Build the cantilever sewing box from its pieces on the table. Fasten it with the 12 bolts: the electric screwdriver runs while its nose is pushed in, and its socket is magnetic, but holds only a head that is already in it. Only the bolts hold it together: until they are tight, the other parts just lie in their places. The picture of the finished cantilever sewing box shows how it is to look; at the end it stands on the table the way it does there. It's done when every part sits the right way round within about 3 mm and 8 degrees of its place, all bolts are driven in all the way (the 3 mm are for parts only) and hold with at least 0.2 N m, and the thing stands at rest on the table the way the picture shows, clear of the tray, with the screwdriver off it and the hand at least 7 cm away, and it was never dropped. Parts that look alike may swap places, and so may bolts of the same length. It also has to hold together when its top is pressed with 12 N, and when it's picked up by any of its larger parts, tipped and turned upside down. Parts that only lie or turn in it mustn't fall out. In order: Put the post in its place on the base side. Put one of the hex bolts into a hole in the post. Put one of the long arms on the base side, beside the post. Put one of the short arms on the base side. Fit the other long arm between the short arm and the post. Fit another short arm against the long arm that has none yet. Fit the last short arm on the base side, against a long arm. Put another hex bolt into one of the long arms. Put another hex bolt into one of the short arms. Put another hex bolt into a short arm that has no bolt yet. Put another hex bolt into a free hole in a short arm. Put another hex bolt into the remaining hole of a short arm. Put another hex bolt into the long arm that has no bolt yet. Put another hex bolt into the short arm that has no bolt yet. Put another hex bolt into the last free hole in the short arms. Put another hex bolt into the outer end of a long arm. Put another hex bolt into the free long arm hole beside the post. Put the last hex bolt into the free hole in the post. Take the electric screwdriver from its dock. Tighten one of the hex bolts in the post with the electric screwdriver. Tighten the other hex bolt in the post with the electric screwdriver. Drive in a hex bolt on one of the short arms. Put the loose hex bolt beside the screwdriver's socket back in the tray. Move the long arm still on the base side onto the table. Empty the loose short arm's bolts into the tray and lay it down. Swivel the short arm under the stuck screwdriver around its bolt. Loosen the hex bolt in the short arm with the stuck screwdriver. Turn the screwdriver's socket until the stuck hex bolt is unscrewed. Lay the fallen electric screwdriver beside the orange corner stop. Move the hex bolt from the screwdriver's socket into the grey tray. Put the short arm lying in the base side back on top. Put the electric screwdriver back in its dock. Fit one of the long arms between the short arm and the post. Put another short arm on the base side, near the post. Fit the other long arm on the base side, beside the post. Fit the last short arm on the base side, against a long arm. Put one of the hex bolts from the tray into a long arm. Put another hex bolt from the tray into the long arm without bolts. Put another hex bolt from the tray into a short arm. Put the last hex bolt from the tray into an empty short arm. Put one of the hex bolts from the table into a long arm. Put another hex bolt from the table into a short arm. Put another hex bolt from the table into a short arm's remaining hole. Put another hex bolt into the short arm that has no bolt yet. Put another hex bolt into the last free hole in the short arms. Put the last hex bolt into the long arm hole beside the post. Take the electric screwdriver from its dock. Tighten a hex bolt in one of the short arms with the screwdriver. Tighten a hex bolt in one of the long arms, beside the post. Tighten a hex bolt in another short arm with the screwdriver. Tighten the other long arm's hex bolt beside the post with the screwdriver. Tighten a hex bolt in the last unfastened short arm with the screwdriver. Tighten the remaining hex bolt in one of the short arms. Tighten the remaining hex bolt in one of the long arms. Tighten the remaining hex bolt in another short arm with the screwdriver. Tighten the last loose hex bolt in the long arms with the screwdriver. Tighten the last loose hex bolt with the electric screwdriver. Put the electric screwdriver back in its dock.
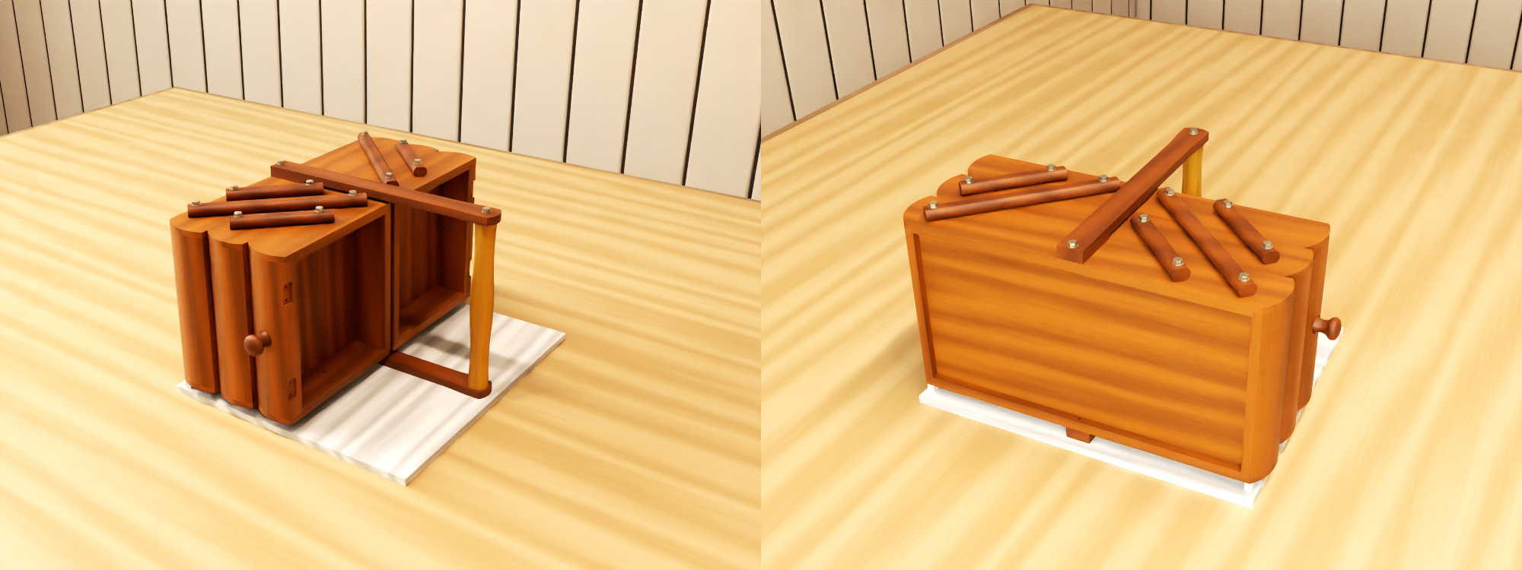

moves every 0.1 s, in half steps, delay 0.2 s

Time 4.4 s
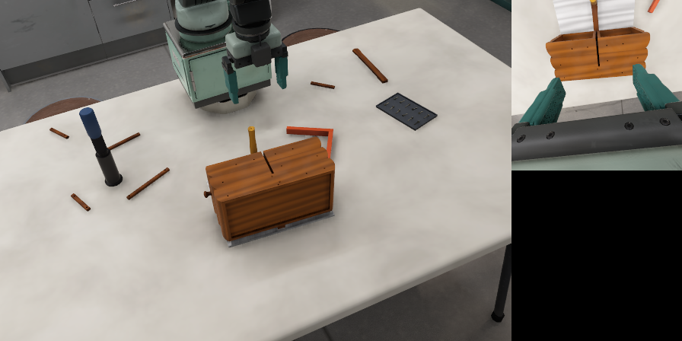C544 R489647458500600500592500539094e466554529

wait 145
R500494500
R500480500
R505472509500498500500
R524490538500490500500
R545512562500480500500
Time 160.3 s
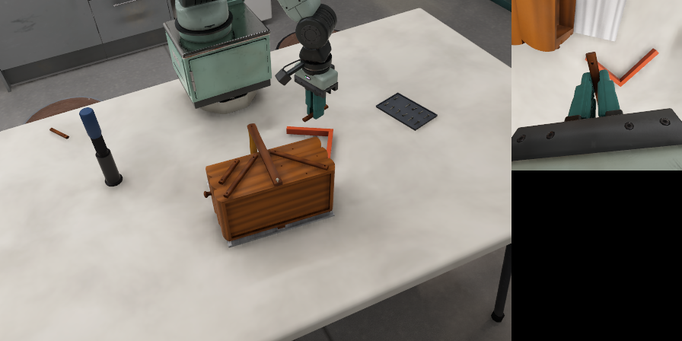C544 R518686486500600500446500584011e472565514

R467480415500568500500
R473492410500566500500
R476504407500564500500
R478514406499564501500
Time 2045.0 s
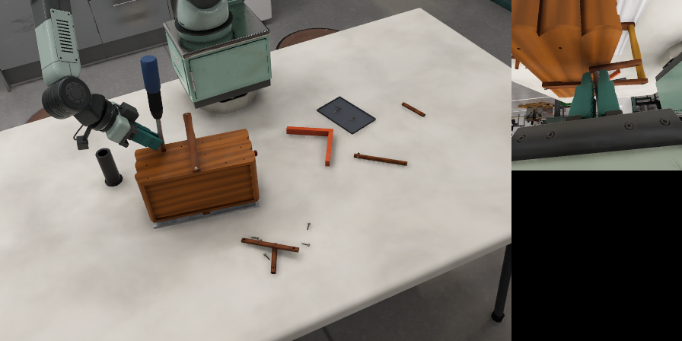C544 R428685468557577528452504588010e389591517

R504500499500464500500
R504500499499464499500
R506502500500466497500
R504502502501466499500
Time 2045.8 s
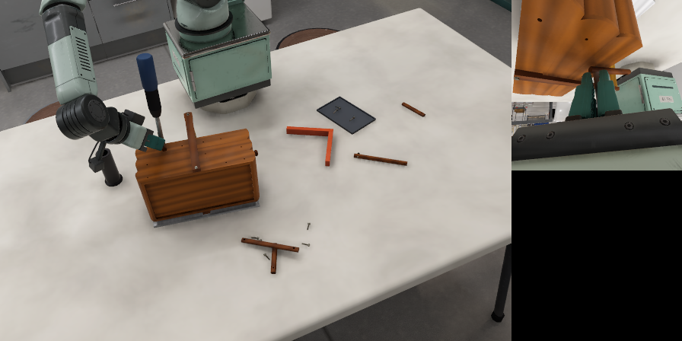C544 R428685467535577553414504551009e397597505

R506504503501466499500
R504504504501466499500
R500500500500512500500
hold
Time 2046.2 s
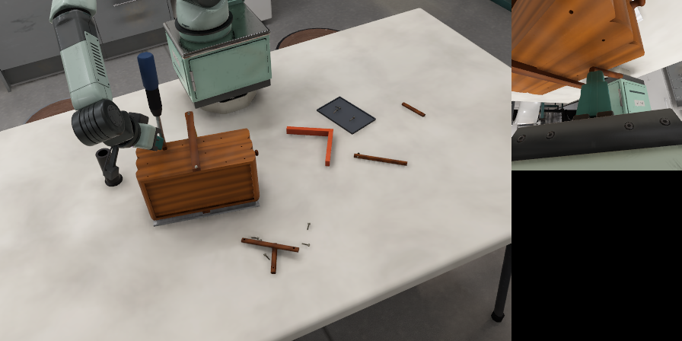C544 R429685467520577560404504527000e402599500

hold
R501500501
hold
hold
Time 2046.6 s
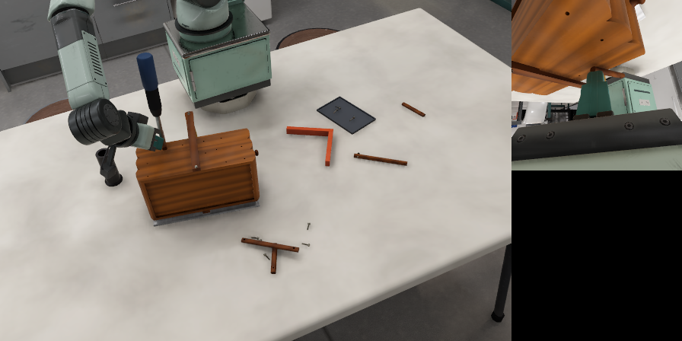C544 R429685467527577558407504538000e400599502

hold
hold
hold
hold
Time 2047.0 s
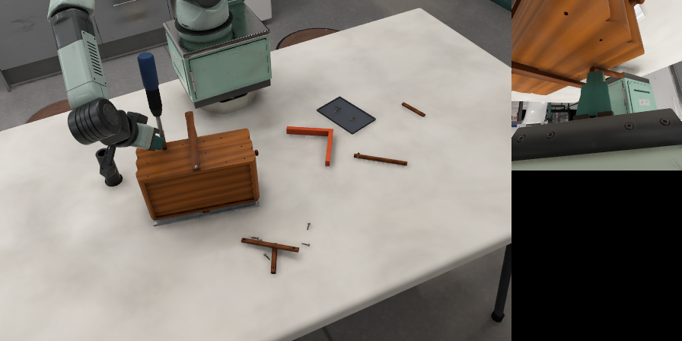C544 R429685467527577558408504538000e400599502

hold
hold
R500500500
hold
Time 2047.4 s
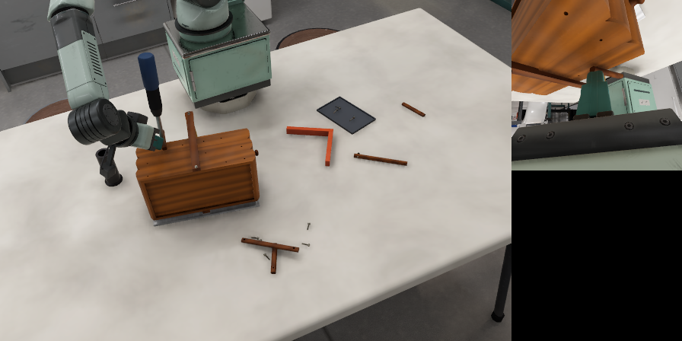C544 R429685467527577558408504538000e400599502

hold
hold
hold
hold
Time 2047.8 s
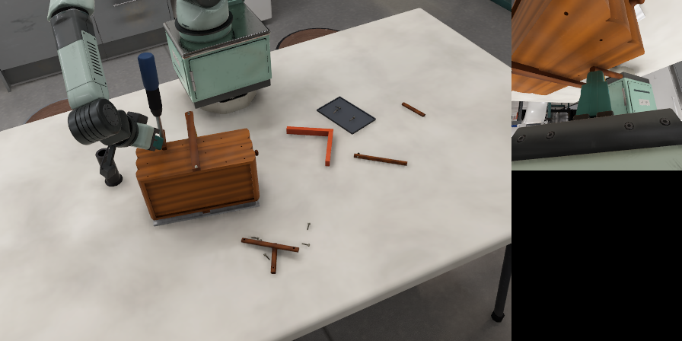C544 R429685467527577558408504538000e400599502

hold
hold
hold
hold
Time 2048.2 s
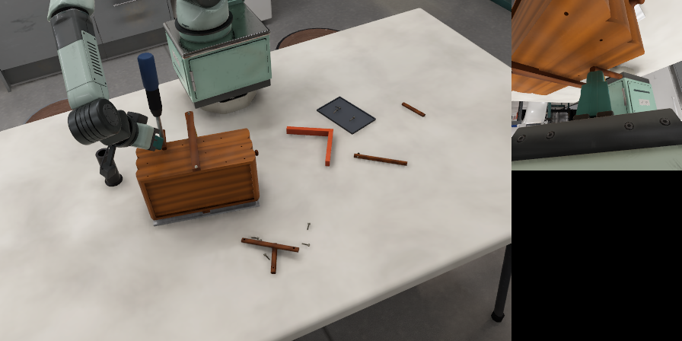C544 R429685467527577558408504538000e400599502

hold
hold
hold
hold
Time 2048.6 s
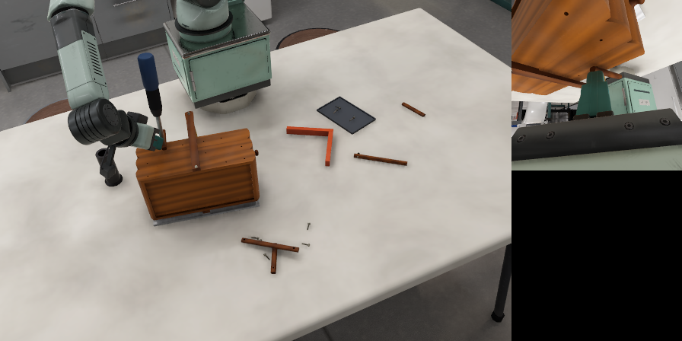C544 R429685467527577558408504538000e400599502

hold
hold
hold
hold
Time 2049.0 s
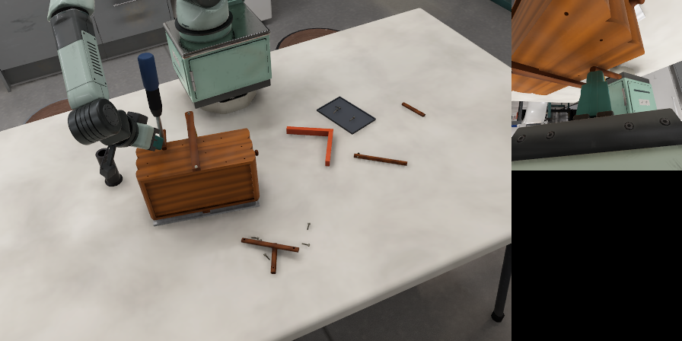C544 R429685467527577558408504538000e400599502

hold
hold
hold
hold
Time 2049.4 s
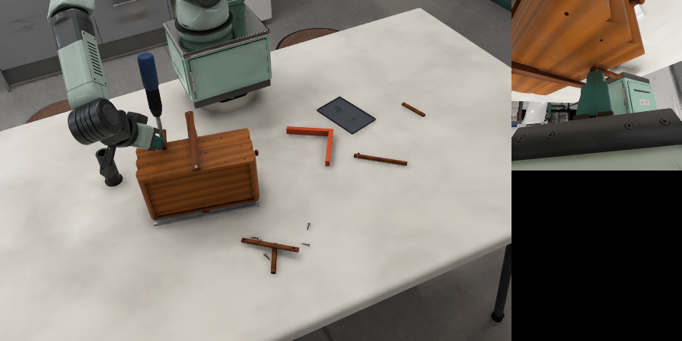C544 R429685467527577558408504538000e400599502

hold
hold
hold
hold
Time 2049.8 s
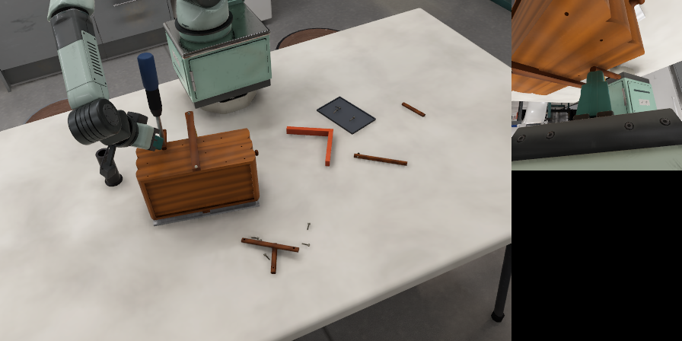C544 R429685467527577558408504538000e400599502

hold
hold
hold
hold
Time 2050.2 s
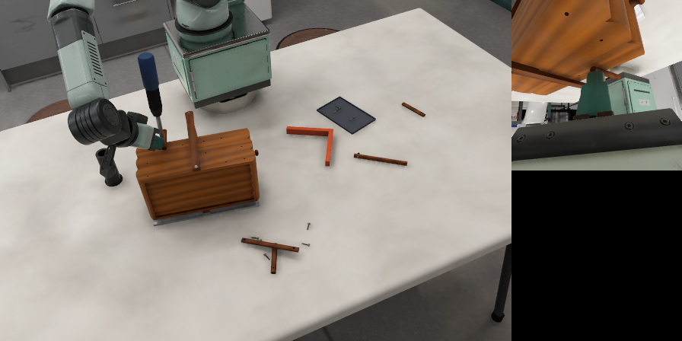C544 R429685467527577558408504538000e400599502

hold
hold
hold
hold
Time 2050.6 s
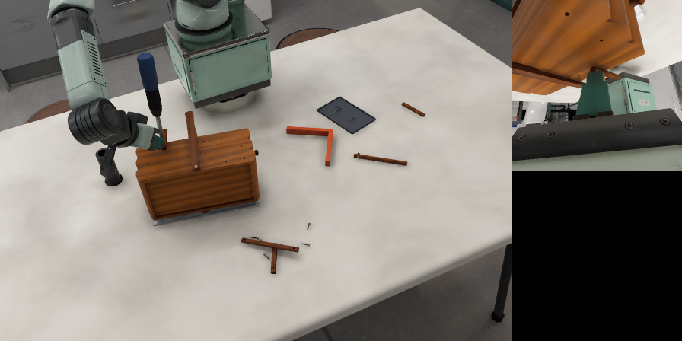C544 R429685467527577558408504538000e400599502

hold
hold
hold
hold
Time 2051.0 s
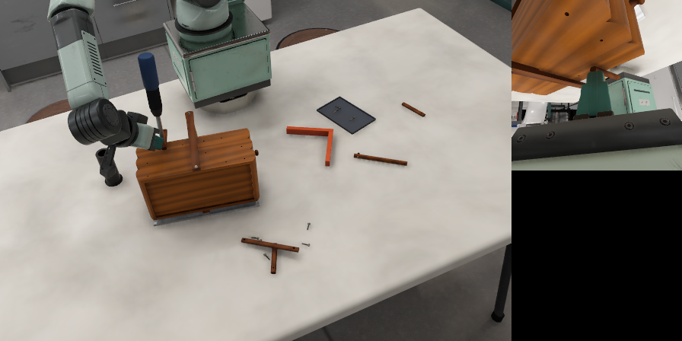C544 R429685467527577558408504538000e400599502

hold
hold
hold
hold
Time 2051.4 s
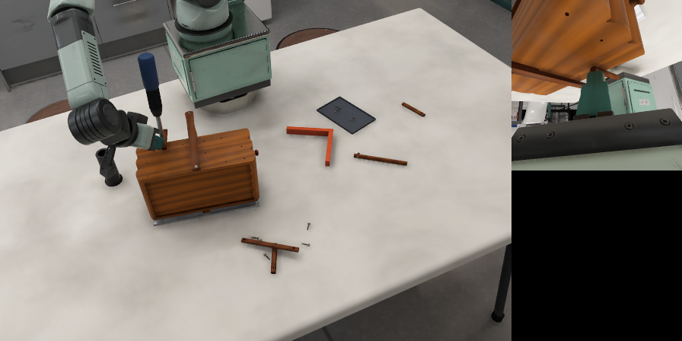C544 R429685467527577558408504538000e400599502

hold
hold
hold
hold
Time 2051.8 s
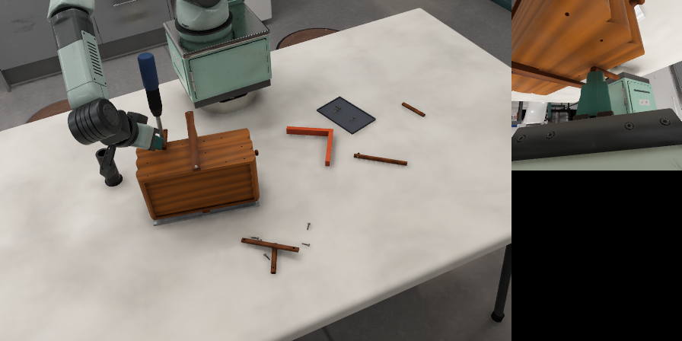C544 R429685467527577558408504538000e400599502

hold
hold
hold
hold
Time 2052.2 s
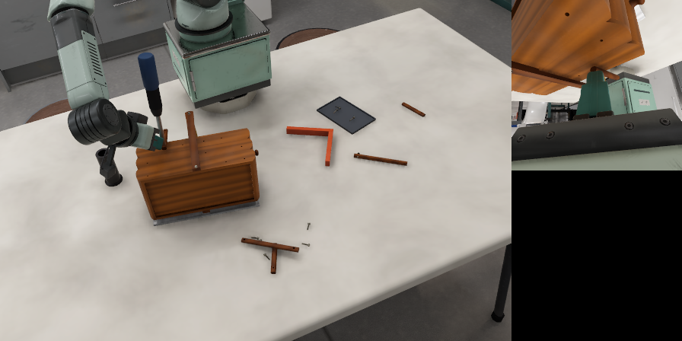C544 R429685467527577558408504538000e400599502

hold
hold
hold
hold
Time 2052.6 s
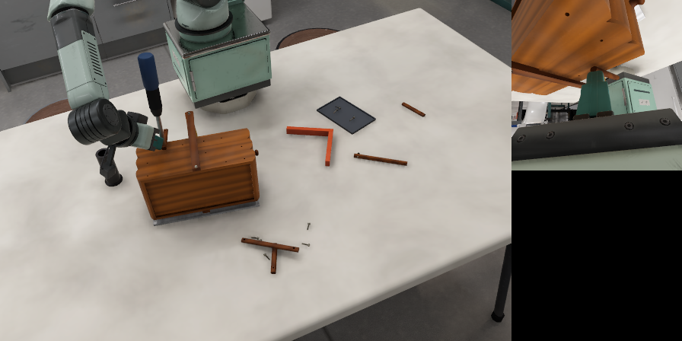C544 R429685467527577558408504538000e400599502

hold
hold
hold
hold
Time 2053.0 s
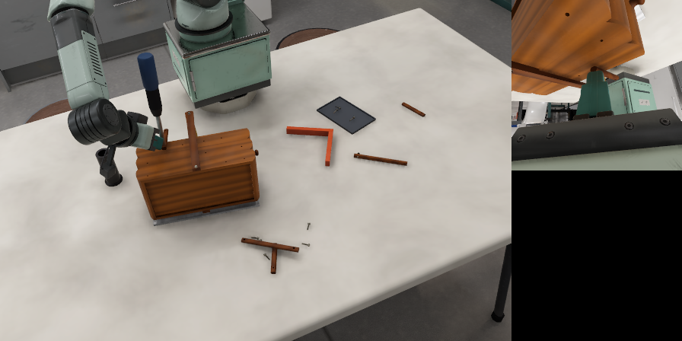C544 R429685467527577558408504538000e400599502

hold
hold
hold
hold
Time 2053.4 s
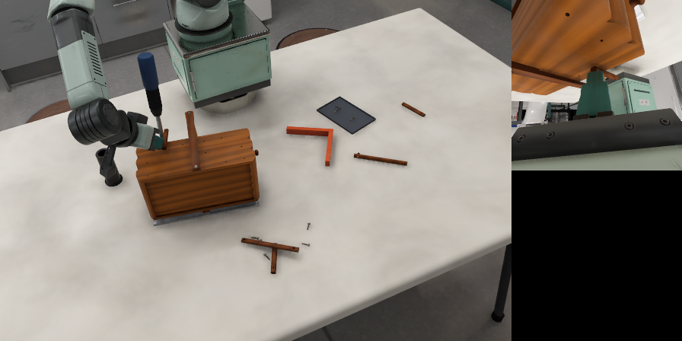C544 R429685467527577558408504538000e400599502

hold
hold
hold
R500500500500500500523
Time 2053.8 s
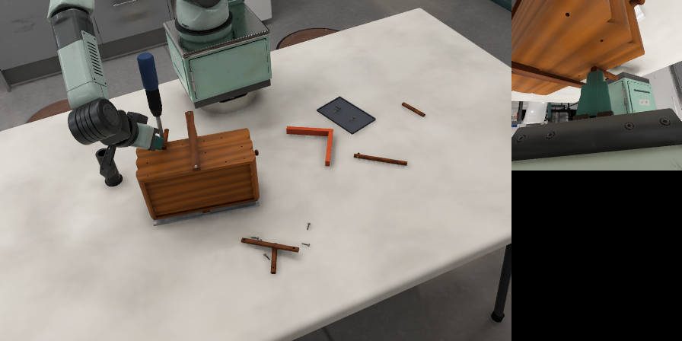C544 R429685467527577558408504538000e400599502

hold
hold
hold
hold
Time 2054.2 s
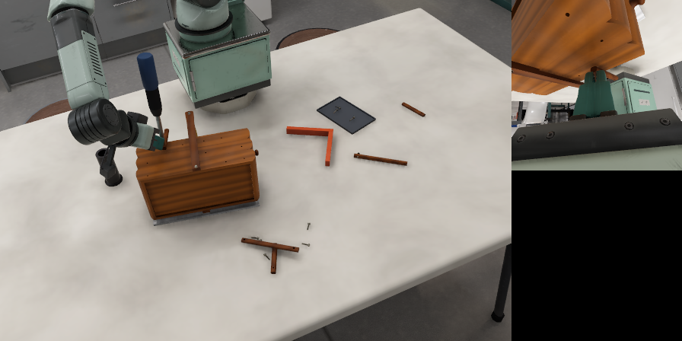C544 R429685467527577558408504538017e400599502

hold
hold
R500500497
R499500496
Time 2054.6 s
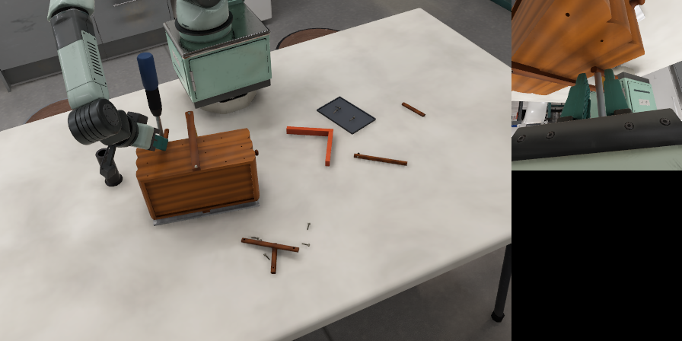C544 R429685467527577558408504538023e400599502

R497500494
R497500494
R500500497
hold
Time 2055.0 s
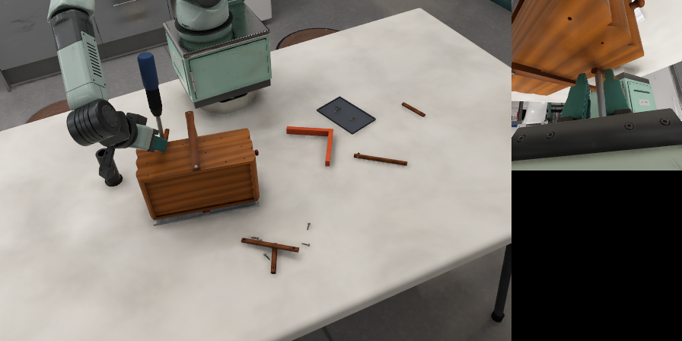C544 R428685466527577558408504538023e400599502

hold
hold
Re511490498
hold
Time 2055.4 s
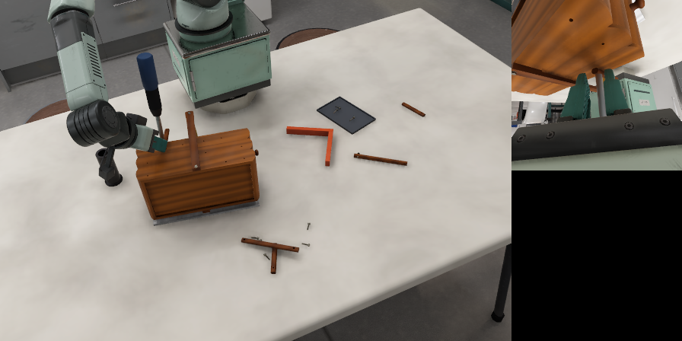C544 R428685466527577558408504538023e400599502

hold
hold
hold
hold
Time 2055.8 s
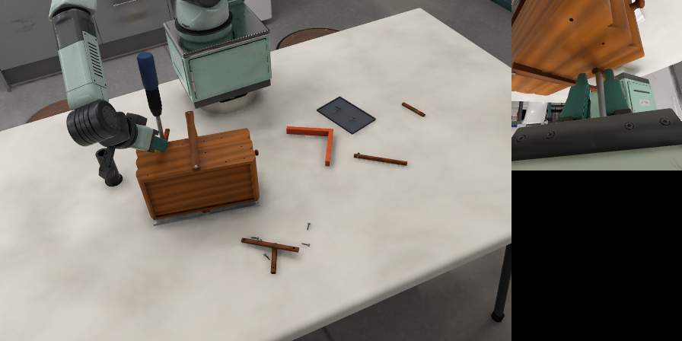C544 R428685466527577558408504538023e402598501

R501500501500498500500
R501500504503496500500
R503500509504494502500
R502502511504494502500
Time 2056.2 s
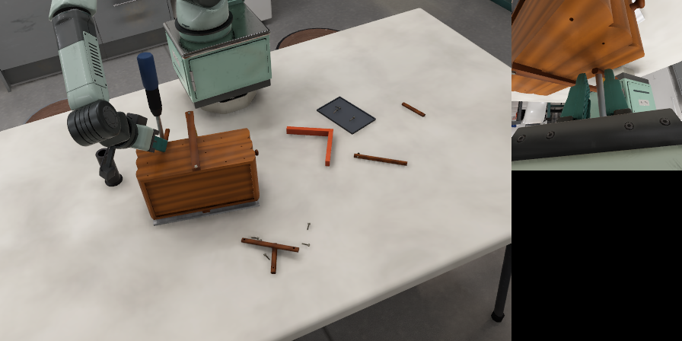C544 R429685466526577559407504536023e402598501

R504502510504494502500
R503502509506494500500
R503500509506494500500
R504500510504496502500
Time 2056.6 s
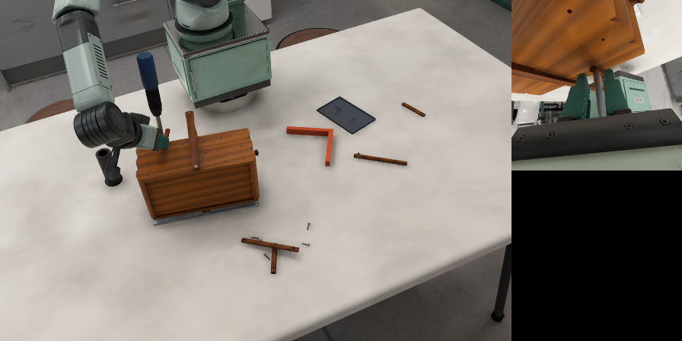C544 R429685468523575562405502532023e403599500

R503500509504496502500
hold
hold
hold
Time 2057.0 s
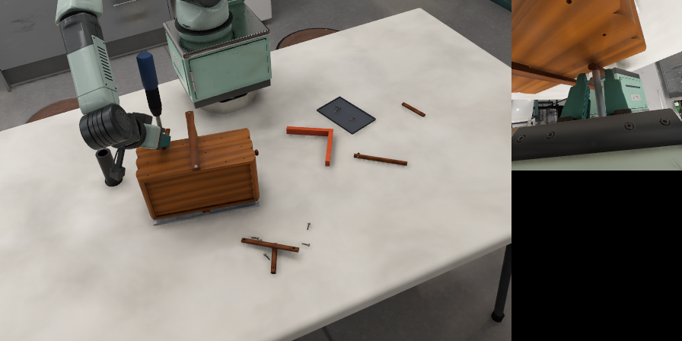C544 R430685470520573565404500529023e404599499

hold
R500500500500500500503
hold
R500500500500500500496
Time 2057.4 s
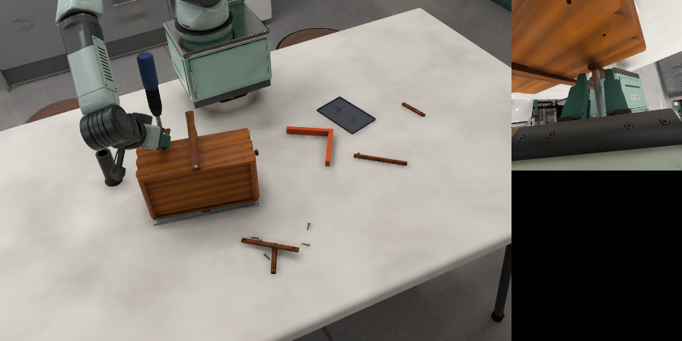C544 R430685470520573565404500529026e404599499

R500500500500508500500
R500500500500522500500
R499500499500530500500
R500500500500530500500
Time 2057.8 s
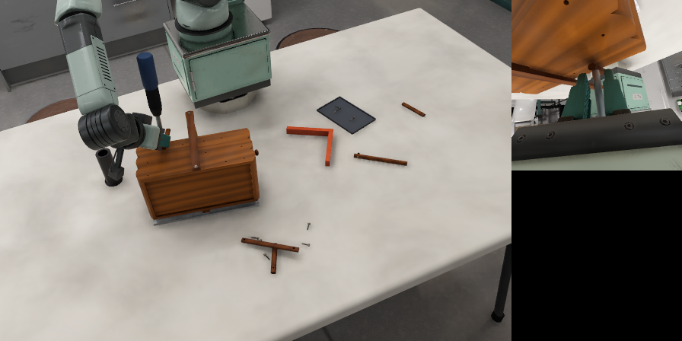C544 R430685470525573563407500537022e402599500

R499500501500532500500
R499500501500532500500
R499500501500532500500
R500500500499532499500
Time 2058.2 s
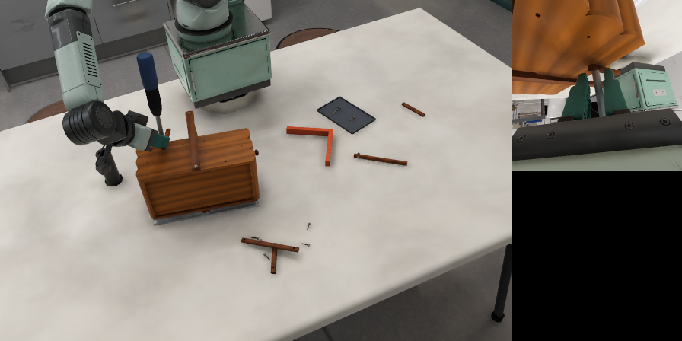C544 R429685470539573556418500558022e398597504

R499500499499532499500
R500500500500532500500
R500500500500532500500
R499500501500530500500
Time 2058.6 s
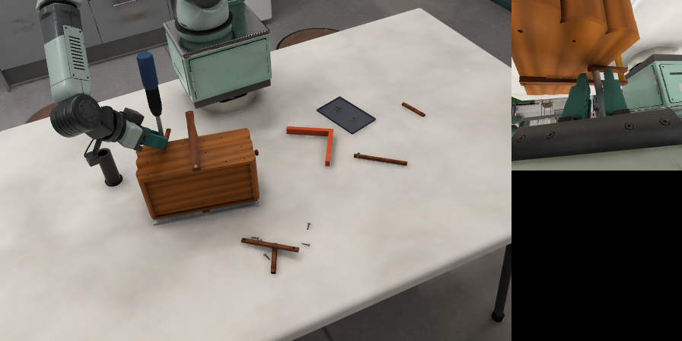C544 R429685470552573544435500576022e394595510

R499500501500532500500
R500500500500532500500
R499498501500532500500
R499498501500530500500
